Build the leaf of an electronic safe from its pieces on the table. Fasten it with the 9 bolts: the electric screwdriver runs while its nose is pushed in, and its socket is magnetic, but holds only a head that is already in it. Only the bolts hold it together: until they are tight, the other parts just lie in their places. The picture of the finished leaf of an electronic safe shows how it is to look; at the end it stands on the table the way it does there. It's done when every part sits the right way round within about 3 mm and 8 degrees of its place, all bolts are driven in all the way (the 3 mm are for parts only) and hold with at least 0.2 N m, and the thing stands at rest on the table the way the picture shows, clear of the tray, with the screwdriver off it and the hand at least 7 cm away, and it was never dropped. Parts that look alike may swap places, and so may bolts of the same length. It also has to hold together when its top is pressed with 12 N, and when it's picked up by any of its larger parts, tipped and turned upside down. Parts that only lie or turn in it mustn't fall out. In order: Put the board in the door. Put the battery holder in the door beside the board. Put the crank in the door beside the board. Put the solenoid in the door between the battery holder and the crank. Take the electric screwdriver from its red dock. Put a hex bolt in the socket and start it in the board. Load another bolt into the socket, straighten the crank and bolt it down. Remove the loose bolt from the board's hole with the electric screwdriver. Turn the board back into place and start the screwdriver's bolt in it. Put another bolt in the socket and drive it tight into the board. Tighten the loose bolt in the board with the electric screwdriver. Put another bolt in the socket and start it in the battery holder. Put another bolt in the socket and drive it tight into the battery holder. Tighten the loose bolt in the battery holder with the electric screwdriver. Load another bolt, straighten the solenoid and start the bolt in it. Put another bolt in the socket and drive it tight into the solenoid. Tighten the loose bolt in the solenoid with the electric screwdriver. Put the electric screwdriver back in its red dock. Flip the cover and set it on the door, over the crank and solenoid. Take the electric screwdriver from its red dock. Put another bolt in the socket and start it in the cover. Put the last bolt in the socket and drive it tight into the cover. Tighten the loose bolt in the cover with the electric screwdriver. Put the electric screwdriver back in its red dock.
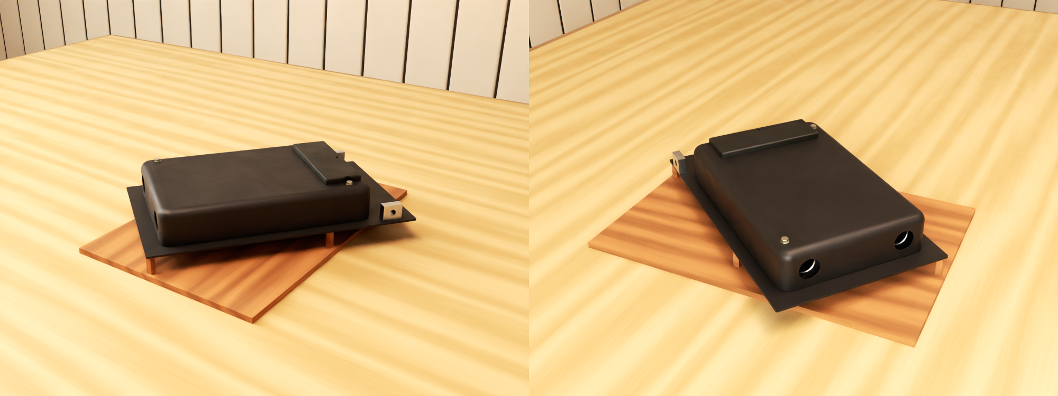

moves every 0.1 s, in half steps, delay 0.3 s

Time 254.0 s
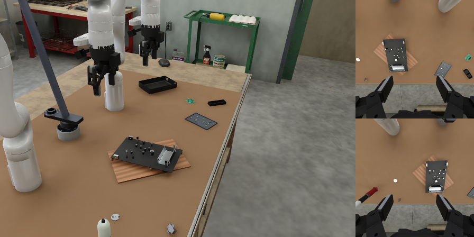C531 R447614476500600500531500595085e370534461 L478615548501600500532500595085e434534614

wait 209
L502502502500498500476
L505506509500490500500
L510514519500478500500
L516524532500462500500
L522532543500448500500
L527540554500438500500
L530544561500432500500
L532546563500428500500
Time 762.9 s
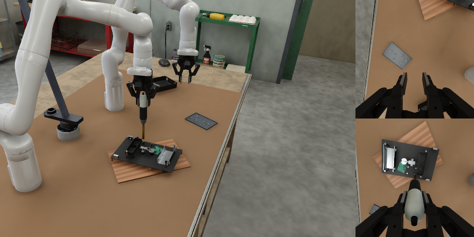C531 R473652526501600497401502516031e397553517 L517650587500600501400500498033e450537611

R500498500500554500500
R500498500500544500500
R500500500500528500500
R500504500
R500504498500502500500
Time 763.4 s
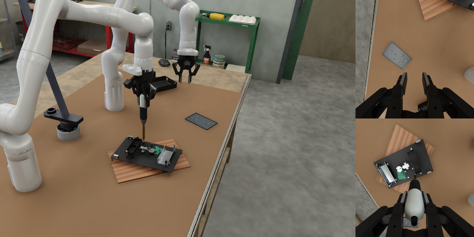C531 R473652526500600497424502565031e397557523 L517650587500600501400500498033e450537611

R500504498
hold
hold
hold
hold
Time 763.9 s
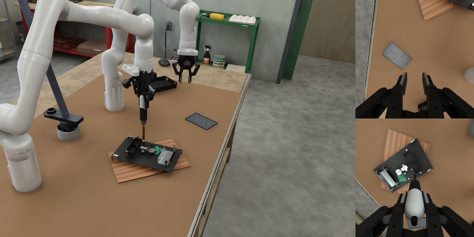C531 R473653526500600497433502574031e397558525 L517650587500600501400500498033e450537611

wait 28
R500500500
R500502502
R498504502
R498504500
R500504500
hold
R500502500
R500502500
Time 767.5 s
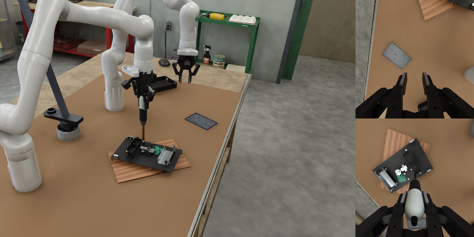C531 R473654526500600497433502574031e397558525 L517650587500600501400500498033e450537611

R500502500
R500498500
hold
hold
hold
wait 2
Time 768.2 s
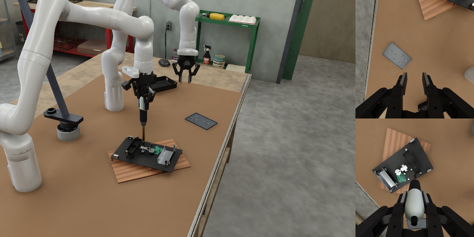C531 R473655526500600497433502574031e397558525 L517650587500600501400500498033e450537611

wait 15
R500498500500492500500
R500500500500478500500
R500500500500460500500e505484476
R500500500500446500500
R500500498502440500500
R498500498502438500500
R498500500500438500500
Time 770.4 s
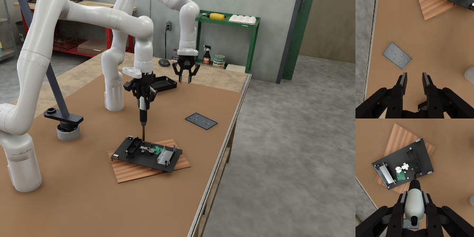C531 R473655526500600497419502559031e397557523 L517650587500600501400500498033e450537611

R498500500500438500500
R500500500500438500500
R500500498500440500500
R500500500500440500500
R500500498500440500500
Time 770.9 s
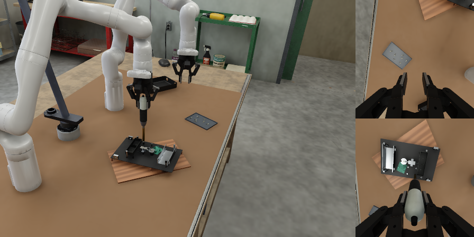C531 R473655526502600498400502506031e398552516 L517650587500600501400500498033e450537611

R500500498500440500500
R500500500500442500500
R500498500500442500500
R500498498500440500500
R500498498500440500500e506494485
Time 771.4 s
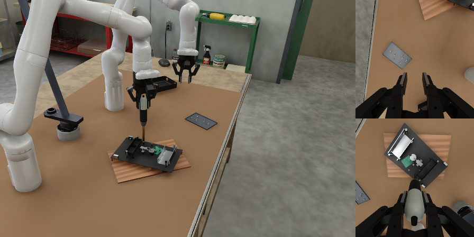C531 R473655526503600499412502453031e399549509 L517650587500600501400500498033e450537611

R500498498500440500500e511492475
R500500500500436500500e520488456
R500500500500434500500e528486443
R500500498500434500500e530490441
R500498498500436500500e530492443
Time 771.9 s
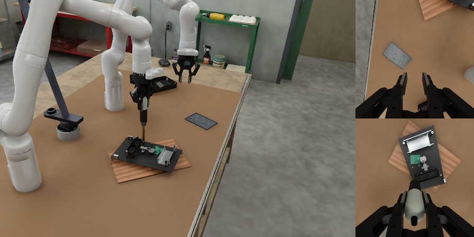C531 R474655525503600501450502413031e401547503 L517650587500600501400500498033e450537611

R500498498500436500500e531496446
R500500498500434500500e533498448
R502500500500434500500e535502450
R502500500500436500500e537506450
R502500500500436500500e539508449
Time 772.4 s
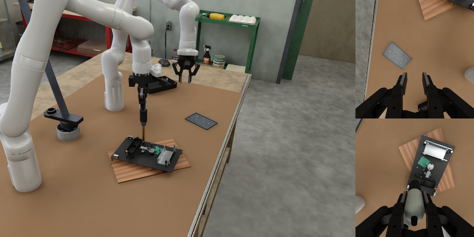C531 R474655525502600502508502400031e409544489 L517650587500600501400500498033e450537611

R500500500500434500500e539510449
R502500500500434500500e543514449
R500498500500436500500e536514458
R502498500500440500500
R500498500500440500500
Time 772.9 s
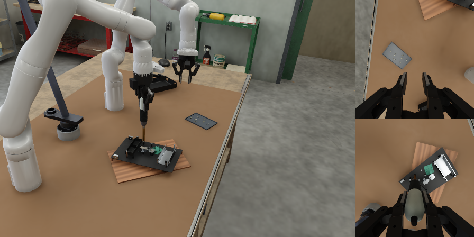C531 R474655526501600503564501423031e418545475 L517650587500600501400500498033e450537611

R500498502500440500500
R500498502500440500500
R500498502500442500500
R500500500500442500500
R500500500500440500500
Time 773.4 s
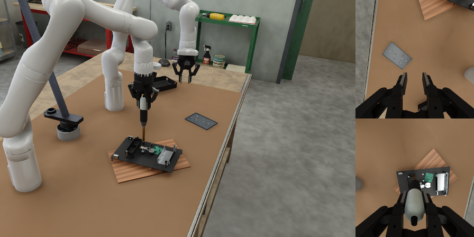C531 R474655526499600503595502469031e425548468 L517650587500600501400500498033e450537611

R500500500500438500500
R500500502500438500500
R500500502500438500500
R500500502500438500500
R500500500500438500500
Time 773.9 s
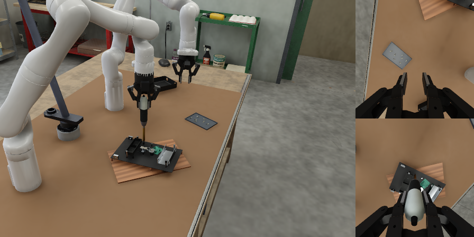C531 R474655526498600502597501523031e429551465 L517650587500600501400500498033e450537611

R500500500500438502500
R500500500500436500500e526520485
R500500502500436500500
R500500500500438500500
R498500500500438500500
